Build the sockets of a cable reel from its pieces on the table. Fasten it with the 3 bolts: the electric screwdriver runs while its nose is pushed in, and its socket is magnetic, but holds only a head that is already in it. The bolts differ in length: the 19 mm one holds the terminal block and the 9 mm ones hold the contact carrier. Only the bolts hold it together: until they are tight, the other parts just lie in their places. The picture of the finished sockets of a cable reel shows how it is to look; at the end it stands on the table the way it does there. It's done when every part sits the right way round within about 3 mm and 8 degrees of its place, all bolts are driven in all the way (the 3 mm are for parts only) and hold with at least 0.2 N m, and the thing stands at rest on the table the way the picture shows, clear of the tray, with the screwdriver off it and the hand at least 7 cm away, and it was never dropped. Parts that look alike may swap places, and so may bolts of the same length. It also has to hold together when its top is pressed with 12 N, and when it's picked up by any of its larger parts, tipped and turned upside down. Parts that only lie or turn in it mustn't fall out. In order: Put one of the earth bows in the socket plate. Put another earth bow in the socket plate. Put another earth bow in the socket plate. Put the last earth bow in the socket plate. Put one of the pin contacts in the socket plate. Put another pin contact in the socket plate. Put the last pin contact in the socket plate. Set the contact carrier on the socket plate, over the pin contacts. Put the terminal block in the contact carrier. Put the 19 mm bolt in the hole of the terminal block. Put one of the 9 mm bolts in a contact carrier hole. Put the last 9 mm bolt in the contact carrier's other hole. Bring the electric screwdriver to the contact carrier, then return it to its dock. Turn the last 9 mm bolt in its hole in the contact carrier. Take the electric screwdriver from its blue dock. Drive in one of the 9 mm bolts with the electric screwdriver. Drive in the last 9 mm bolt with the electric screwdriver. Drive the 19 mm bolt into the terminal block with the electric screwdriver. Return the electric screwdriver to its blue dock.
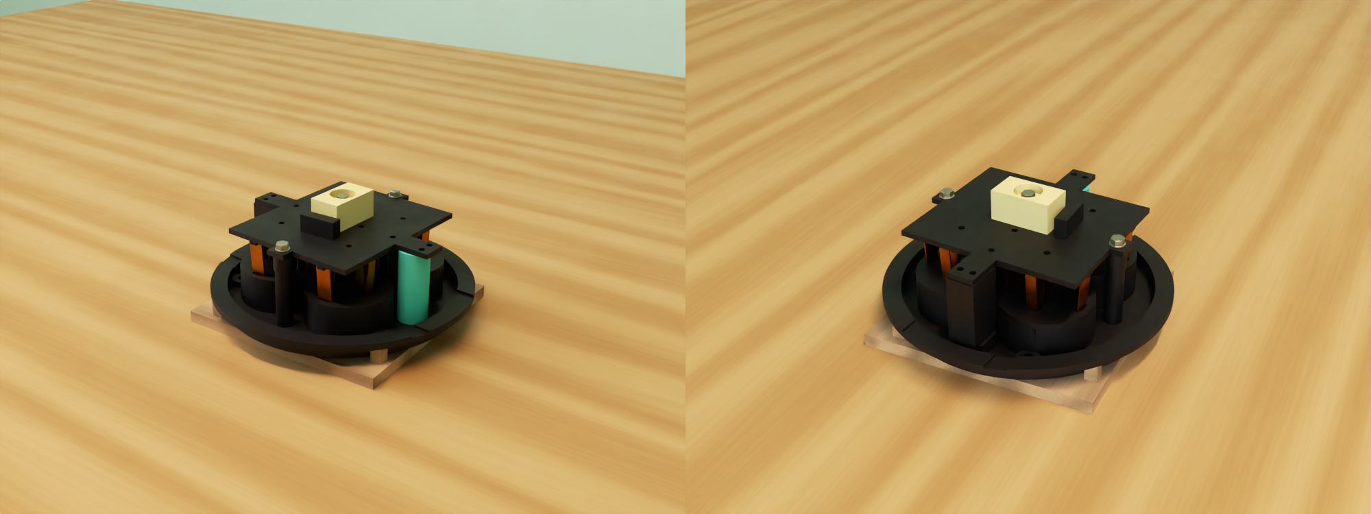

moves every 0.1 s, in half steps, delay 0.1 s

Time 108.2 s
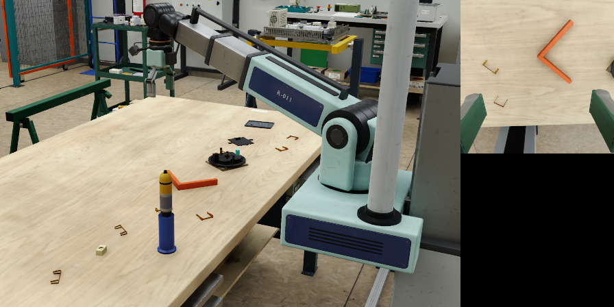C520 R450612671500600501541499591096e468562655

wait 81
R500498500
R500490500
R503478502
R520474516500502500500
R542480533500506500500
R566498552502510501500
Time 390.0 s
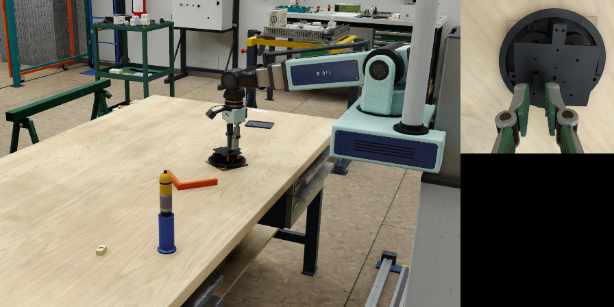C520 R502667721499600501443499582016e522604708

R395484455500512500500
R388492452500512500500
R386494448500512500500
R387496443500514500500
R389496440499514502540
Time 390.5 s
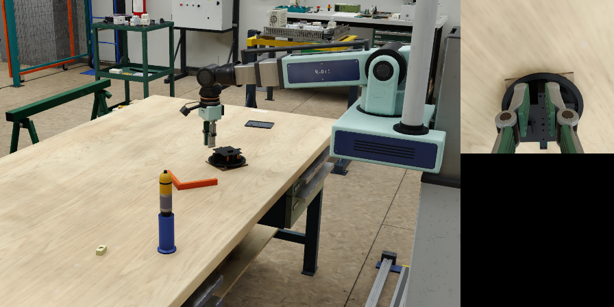C520 R480663712499600501450499586016e500603700

R392498437499514502540
R397498431499514502540
R400498423500516500521
R406498416500516500500
R411498409500516500500
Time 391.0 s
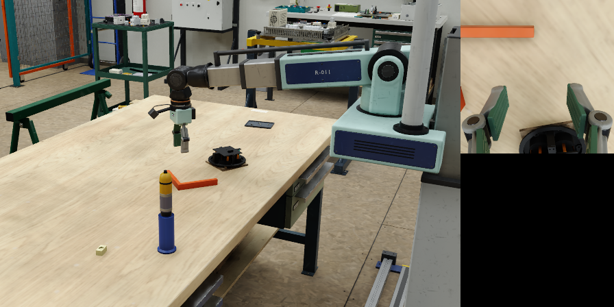C520 R458663697499600501460499592058e480603688

R416500406499516502500
R422498402499516502500
R426498400499516502500
R431496397499518502500
R434498394498518499500
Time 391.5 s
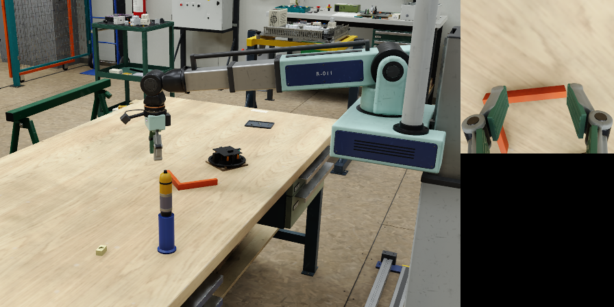C520 R440662677499600501471498596058e464602671

R435498392498518499500
R437498389500516500500
R441498387499516502500
R444498384499516502500
R447498384499518502500
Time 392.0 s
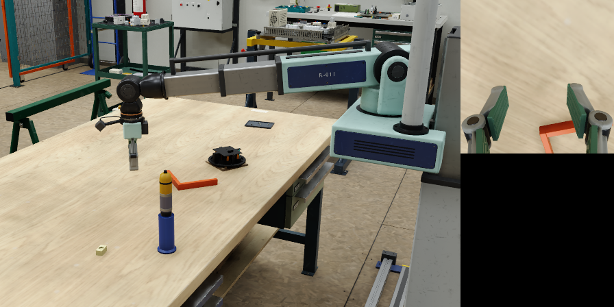C520 R427662653499600501484499599058e451602650

R449498383500518500500
R458496382500518500500
R465496380500516500500
R472496378497516500500
R476496376497516500500
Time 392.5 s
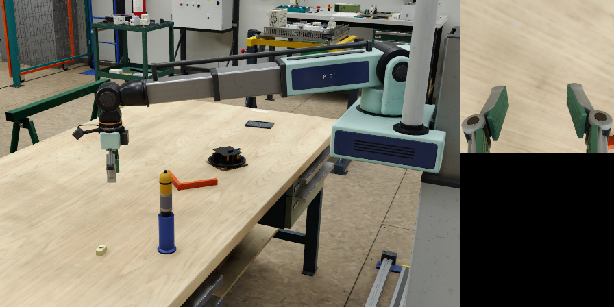C520 R417661628500600502496498600058e441602628

R483496377499516502500
R491496376500516500500
R501498373500516500500
R508498374498516499500
R517500376499514502500
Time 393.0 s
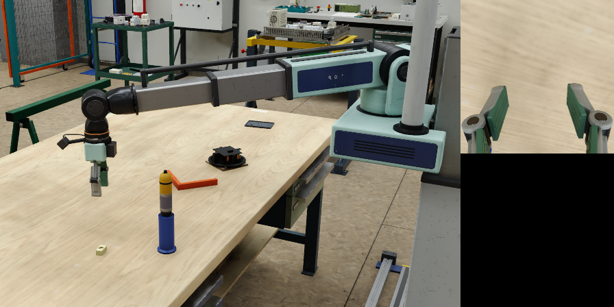C520 R415661602500600501509499600058e439601604

R524500376499514502500
R528502377500514500500
R529502380498514499500
R527506389498512499500
R523510406498510499500
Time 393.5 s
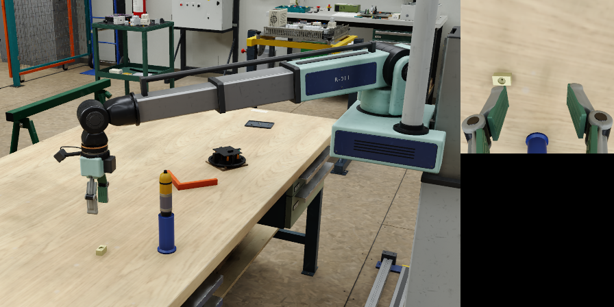C520 R420661575500600501519499598058e444602582

R516516438
R508518468
R503514490
R500506497499500502500
R500502500
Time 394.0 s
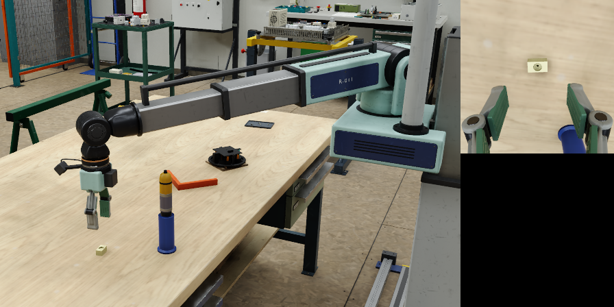C520 R423664565500600501523499597058e445604575

hold
hold
hold
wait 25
R500514500
R500544500
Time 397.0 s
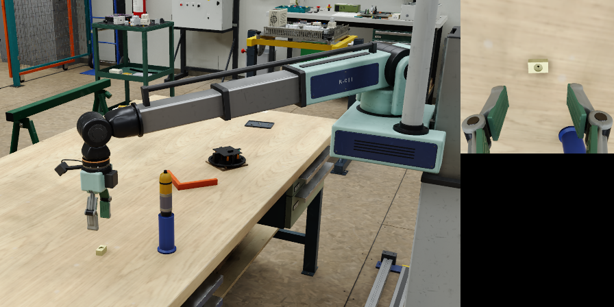C520 R423664565499600500523500597058e445605575

R500580500
R499598502
R502586501
R502552501
R502522501
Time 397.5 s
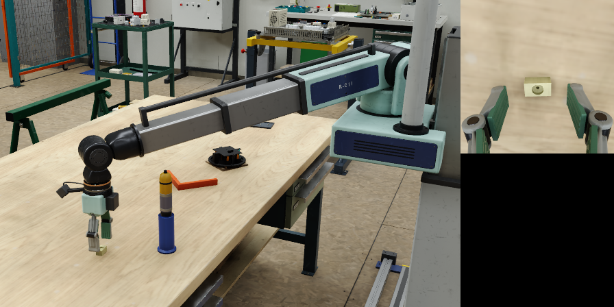C520 R423680565499600500523500597058e445619575

hold
hold
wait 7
R500500500500500500464
hold
hold
